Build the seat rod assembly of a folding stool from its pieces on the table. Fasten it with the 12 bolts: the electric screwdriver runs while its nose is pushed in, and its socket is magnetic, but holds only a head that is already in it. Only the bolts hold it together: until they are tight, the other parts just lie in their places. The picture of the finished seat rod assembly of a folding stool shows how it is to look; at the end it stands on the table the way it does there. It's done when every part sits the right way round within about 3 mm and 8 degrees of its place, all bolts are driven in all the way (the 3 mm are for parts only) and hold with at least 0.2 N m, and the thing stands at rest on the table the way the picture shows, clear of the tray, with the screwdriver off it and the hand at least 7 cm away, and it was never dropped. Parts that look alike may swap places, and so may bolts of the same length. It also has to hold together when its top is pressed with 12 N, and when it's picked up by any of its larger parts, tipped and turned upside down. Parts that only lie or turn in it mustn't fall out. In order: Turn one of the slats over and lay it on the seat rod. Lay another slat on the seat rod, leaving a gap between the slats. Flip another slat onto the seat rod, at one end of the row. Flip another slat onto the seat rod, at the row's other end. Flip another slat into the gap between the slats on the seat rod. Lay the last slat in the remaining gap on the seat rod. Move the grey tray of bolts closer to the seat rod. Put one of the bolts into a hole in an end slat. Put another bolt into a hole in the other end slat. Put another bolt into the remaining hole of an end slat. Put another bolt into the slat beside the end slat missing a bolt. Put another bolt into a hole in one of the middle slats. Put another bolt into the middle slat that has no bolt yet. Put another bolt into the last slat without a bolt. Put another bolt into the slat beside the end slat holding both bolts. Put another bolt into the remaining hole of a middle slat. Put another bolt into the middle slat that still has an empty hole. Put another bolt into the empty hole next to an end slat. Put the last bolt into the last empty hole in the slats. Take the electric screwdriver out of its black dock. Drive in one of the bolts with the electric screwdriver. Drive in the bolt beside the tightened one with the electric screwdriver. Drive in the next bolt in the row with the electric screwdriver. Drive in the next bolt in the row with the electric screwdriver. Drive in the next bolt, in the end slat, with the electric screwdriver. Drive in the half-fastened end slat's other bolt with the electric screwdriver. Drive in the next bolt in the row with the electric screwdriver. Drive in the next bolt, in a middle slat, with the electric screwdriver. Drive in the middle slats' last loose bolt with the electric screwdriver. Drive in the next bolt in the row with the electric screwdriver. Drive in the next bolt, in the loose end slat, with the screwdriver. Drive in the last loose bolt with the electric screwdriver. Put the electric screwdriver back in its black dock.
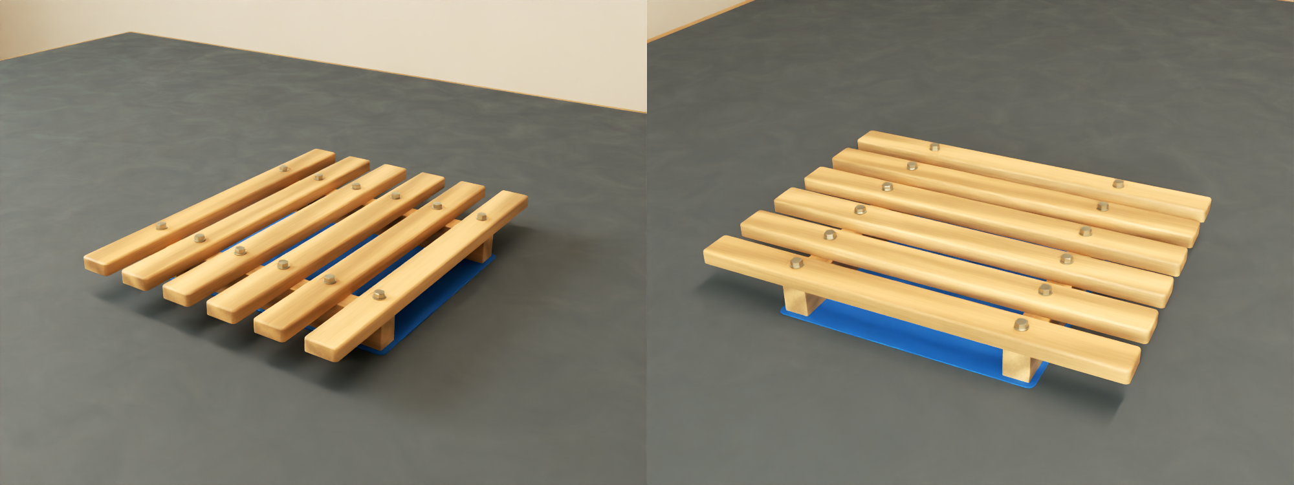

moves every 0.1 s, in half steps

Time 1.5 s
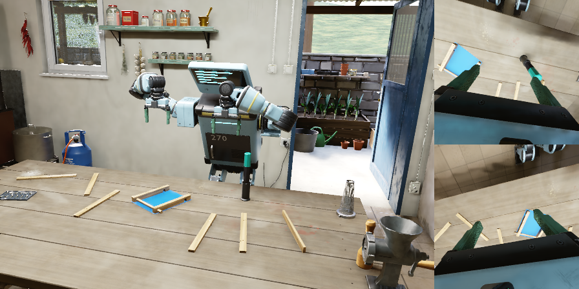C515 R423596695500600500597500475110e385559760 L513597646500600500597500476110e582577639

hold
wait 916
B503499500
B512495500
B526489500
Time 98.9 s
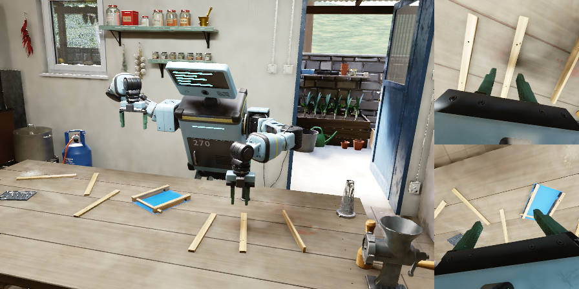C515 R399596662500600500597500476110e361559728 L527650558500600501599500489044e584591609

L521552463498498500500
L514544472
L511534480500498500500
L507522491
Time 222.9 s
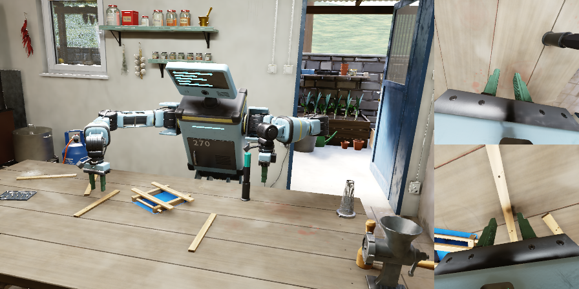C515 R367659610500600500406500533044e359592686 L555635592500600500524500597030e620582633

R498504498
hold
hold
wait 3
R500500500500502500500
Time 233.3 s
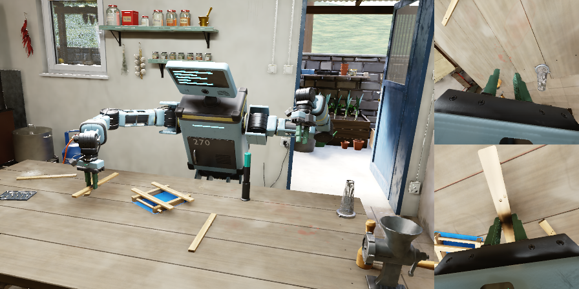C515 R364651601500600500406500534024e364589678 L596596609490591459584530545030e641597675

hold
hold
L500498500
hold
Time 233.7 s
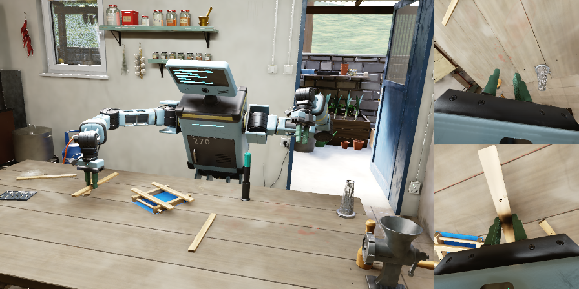C515 R364652601500600500406500534024e364588678 L596596609490591459584529545030e641596676

hold
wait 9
B499498500
B499496500
B499492500
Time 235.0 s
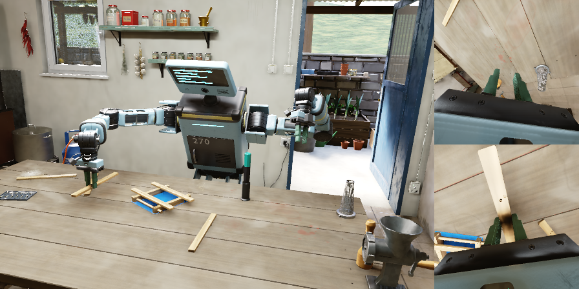C515 R363652602500600500406500534024e363588678 L595596610490591459584529545030e640596676

B498489500
B497486500
B497483500
B496480500
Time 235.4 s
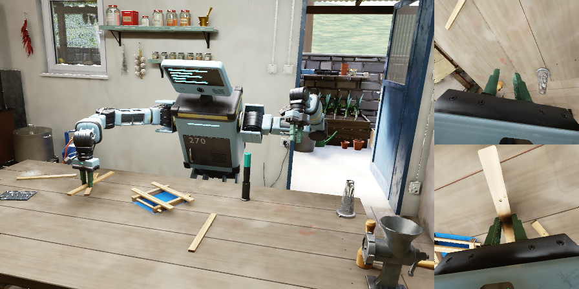C515 R357652605500600500406500534024e358588681 L589596613490591459584529545030e635596679

B495477500
B495475500
B495472500
B495470500
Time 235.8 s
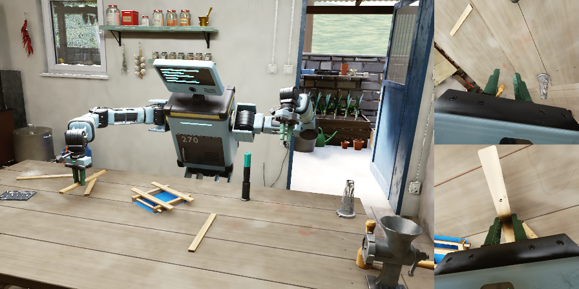C515 R346652610500600500406500534024e347588685 L578596618490591459584529545030e624596684

B494469500
B493467500
B493465500
B493464500
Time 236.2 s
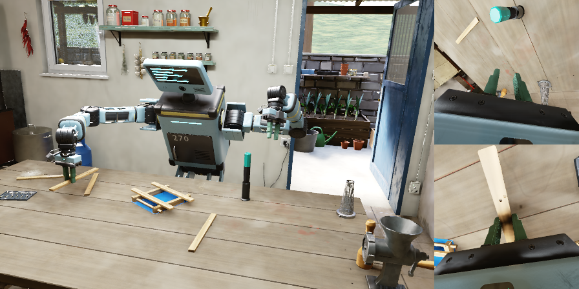C515 R332652616500600500406500534024e334588692 L564596624490591459584529545030e611596690

B493463499
B493462499
B493461500
B493461500
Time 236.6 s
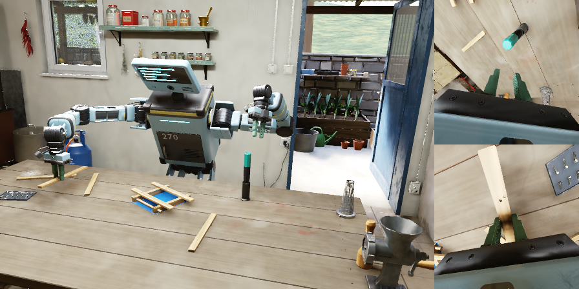C515 R316652624500600500406500534024e318588699 L548596631490591459584529545030e595596697

B493462500
B492463500
B492463500
B493464500
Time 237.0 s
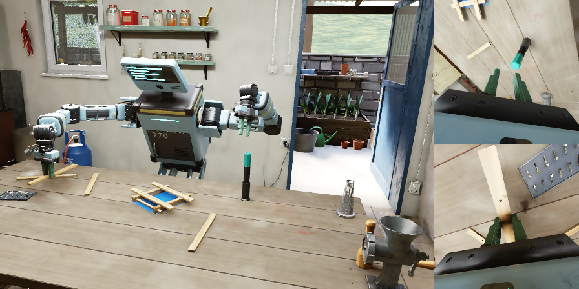C515 R301652631500600500406500534024e303588706 L533596639490591459584529545030e579596704

B494465500
B494466500
B494468500
B494470500
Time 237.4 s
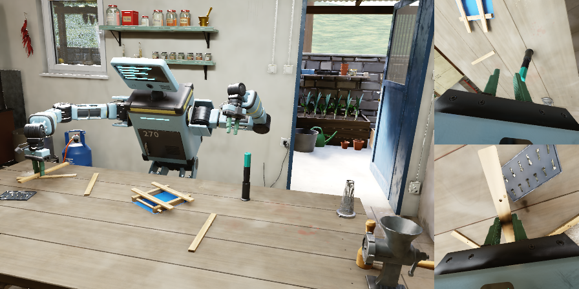C515 R287652637500600500406500534024e288588713 L519596645490591459584529545030e565596711

B494472500
B495474500
B496476500
B496479500
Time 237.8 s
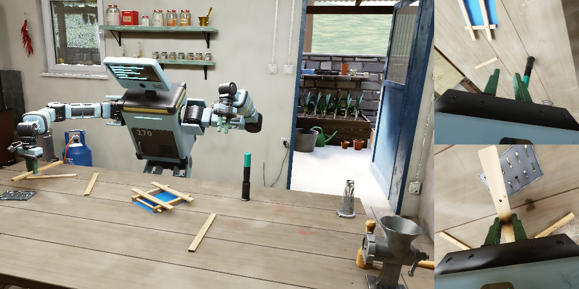C515 R276652642500600500406500534024e278588718 L508596650490591459584529545030e555596716

B496483500
B497486500
B498488500
B499491500
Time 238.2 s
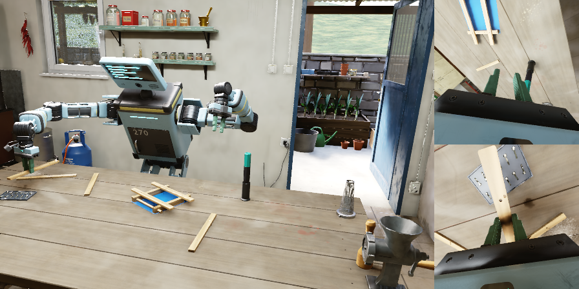C515 R271652645500600500406500534024e271588721 L503596652490591459584529545030e548596719

B499494500
hold
hold
hold
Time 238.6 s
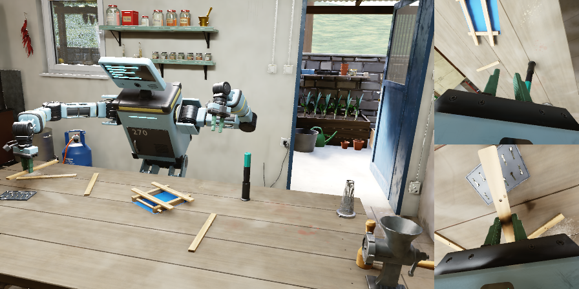C515 R270652645500600500406500534024e270588721 L502596653490591459584529545030e547596719

hold
hold
hold
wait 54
R500498500 L498500500
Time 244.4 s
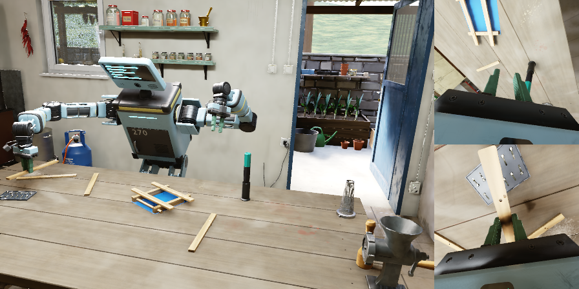C515 R270652645500600500406500534024e270588721 L502596653490591459584529545030e547596719

R500494500 L490498498501500504500
R500488500 L479494497503500508522
R500482500 L465490495504500514500
R502474500 L452486491505500519500e498478484
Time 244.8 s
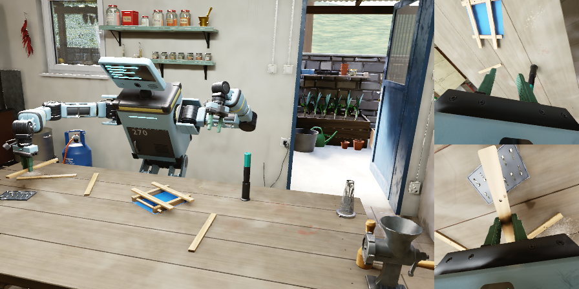C515 R270650645500600500406500534024e270588722 L497595652485591461582534546051e547594717

R510466499501500496500 L438482489506502525500
R522462497503500491500 L425482487507502531500
R538462496504500485500 L415480486509500533500
R551458492505500479500 L411476485509500535500
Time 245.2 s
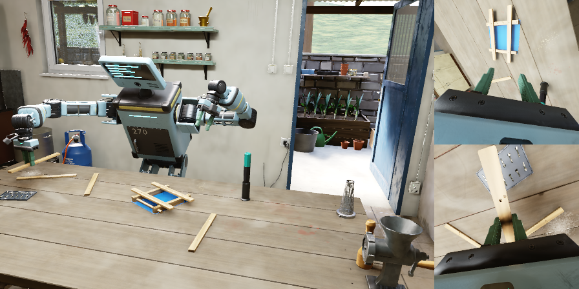C515 R275641645506600501406506534024e271584721 L481591649465587466573548548052e545588711

R566460494506500475500 L411478485509502535500
R578460494507502469500 L411480487510502537500e489492467
R586458493509502464500 L411482487508500537500
R588458491509500464500 L411484487507500535500
